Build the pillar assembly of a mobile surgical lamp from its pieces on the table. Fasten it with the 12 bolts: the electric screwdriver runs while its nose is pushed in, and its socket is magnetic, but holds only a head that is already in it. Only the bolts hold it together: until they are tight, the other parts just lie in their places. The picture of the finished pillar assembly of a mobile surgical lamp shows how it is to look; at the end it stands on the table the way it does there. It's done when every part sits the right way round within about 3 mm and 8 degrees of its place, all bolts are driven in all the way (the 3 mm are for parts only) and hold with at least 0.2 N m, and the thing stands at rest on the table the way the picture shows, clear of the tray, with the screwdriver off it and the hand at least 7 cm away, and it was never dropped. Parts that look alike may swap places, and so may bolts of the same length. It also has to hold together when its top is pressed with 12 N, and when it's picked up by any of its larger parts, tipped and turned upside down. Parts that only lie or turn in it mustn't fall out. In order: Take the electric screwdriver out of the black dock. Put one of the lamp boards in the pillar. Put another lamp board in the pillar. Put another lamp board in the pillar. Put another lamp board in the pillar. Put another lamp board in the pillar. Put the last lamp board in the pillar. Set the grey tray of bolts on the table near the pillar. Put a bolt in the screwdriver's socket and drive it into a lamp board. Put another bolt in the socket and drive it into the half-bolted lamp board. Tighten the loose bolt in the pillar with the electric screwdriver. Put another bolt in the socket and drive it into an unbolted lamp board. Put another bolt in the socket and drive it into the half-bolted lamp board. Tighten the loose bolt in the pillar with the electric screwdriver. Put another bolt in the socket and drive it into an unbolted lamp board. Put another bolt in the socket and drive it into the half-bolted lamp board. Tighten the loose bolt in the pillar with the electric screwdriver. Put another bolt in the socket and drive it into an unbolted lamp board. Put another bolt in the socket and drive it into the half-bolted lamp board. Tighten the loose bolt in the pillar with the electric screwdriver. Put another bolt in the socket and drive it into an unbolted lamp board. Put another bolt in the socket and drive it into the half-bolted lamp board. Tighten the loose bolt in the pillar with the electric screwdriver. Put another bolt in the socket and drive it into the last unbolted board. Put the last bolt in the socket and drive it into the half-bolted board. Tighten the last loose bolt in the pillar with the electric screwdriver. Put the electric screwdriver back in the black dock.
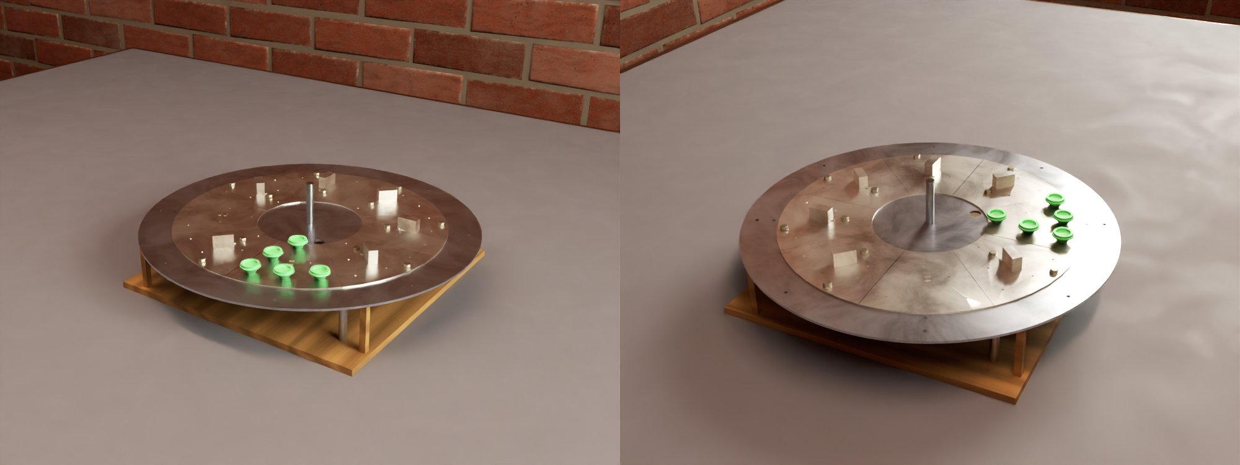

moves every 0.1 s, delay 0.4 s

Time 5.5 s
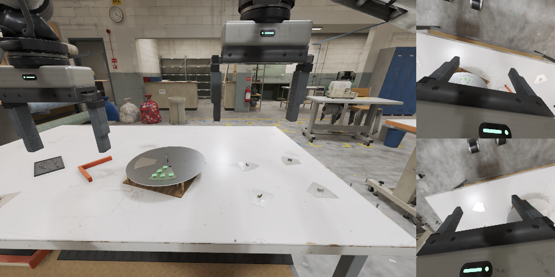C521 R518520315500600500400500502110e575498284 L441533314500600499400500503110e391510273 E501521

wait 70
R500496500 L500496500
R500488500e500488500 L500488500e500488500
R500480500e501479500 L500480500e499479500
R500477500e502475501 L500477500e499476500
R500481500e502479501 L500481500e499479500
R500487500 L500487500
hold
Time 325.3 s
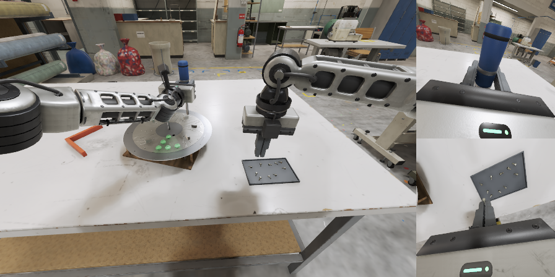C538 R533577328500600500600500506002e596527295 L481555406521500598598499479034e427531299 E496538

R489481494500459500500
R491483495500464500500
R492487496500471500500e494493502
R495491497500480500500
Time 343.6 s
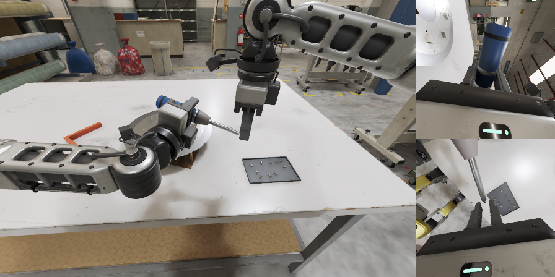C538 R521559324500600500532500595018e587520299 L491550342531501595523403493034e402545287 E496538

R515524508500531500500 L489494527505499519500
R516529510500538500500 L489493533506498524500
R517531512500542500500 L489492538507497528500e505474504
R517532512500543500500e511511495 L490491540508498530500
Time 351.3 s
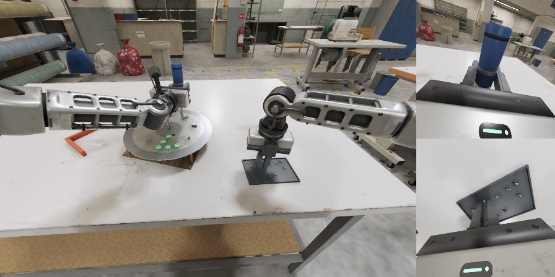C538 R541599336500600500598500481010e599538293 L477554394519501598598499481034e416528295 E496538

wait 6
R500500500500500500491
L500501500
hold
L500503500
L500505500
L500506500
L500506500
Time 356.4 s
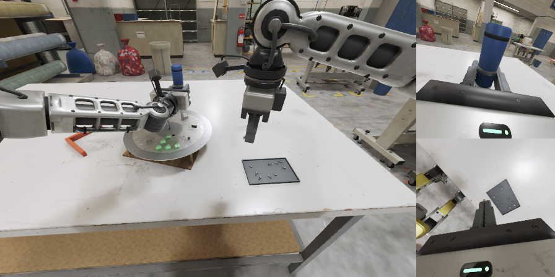C538 R524561323499600500532500595002e590523298 L477555394519500598598500481034e416530295 E496538

hold
hold
hold
hold
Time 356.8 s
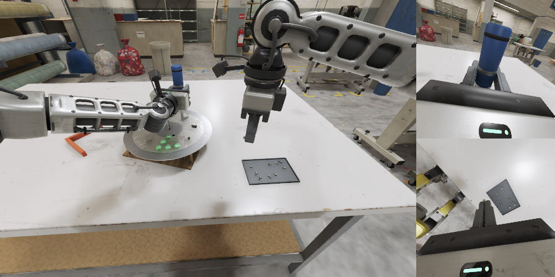C538 R524561323499600500532500595002e590523298 L477556394519500598598499481034e416530296 E496538

hold
hold
hold
hold
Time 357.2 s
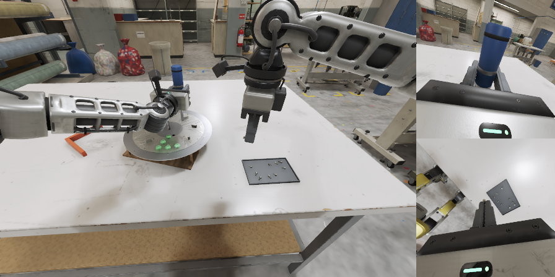C538 R524561323499600500532500595002e590523298 L477556394519500598598500481034e416530295 E496538

hold
hold
hold
L500505499
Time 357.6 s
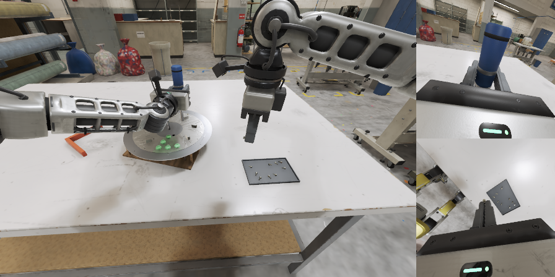C538 R524561323499600500532500595002e590523298 L477556394519500598598500481034e416530295 E496538

L500503500499500500500
L500502500
L500500500
L500500500
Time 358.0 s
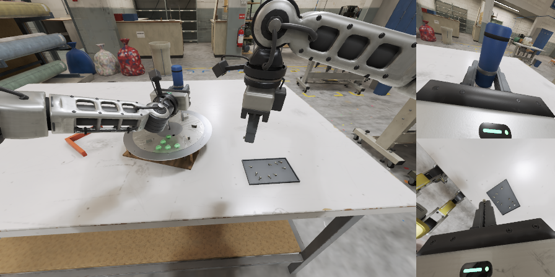C538 R524561323499600500532500595002e590523298 L477556394519500598598500481034e416530295 E496538

hold
L500501500
hold
hold
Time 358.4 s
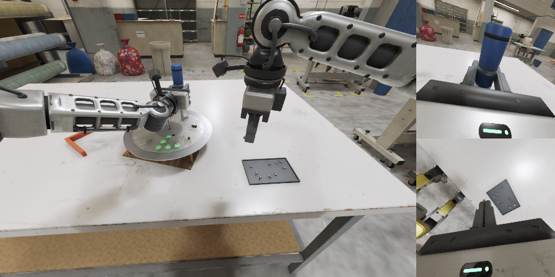C538 R524561323499600500532500595002e590523298 L477555394519500598598500481034e416529295 E496538

hold
hold
hold
hold
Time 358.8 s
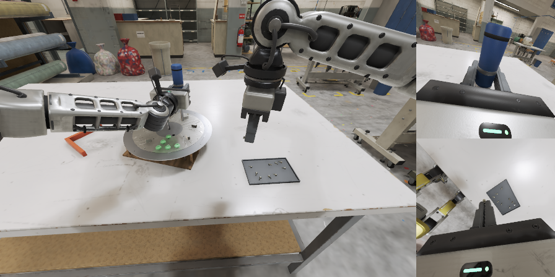C538 R524561323499600500532500595002e590523298 L477555394519500598598499481034e416529295 E496538

hold
hold
hold
hold
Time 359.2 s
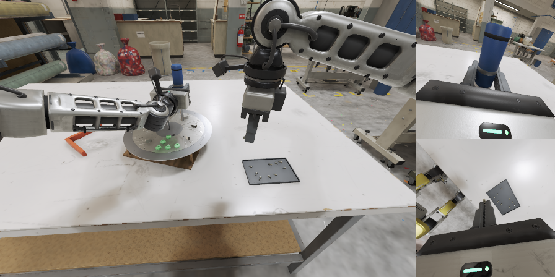C538 R524561323499600500532500595002e590523298 L477555394519500598598500481034e416529295 E496538

hold
hold
hold
hold
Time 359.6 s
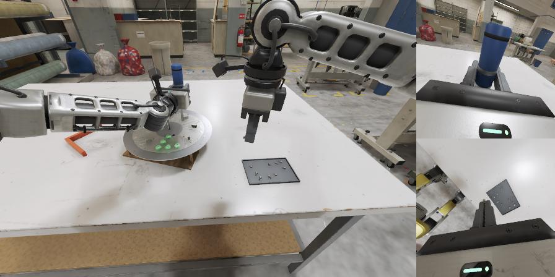C538 R524561323499600500532500595002e590523298 L477555394519500598598500481034e416529295 E496538

hold
hold
hold
hold
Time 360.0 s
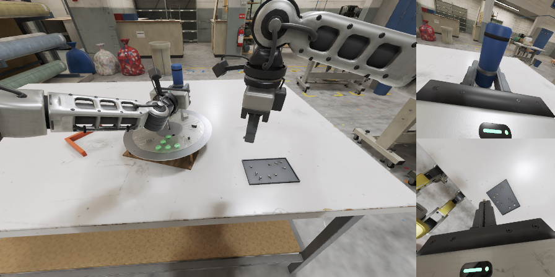C538 R524561323499600500532500595002e590523298 L477555394519500598598500481034e416529295 E496538

hold
hold
hold
hold
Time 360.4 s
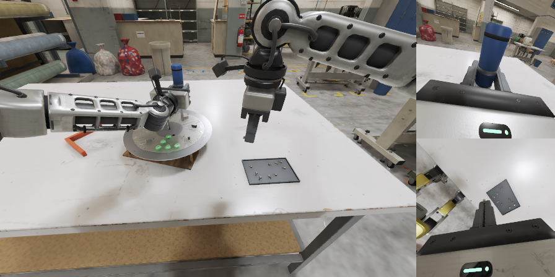C538 R524561323499600500532500595002e590523298 L477555394519500598598500481034e416529295 E496538

hold
hold
hold
hold
